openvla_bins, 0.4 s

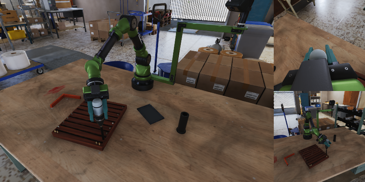R -144 98 560, 19 92 -34, -97 13 -21, 41. Camera 586, 1 -84 -54

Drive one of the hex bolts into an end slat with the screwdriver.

128 129 129 128 128 128 86
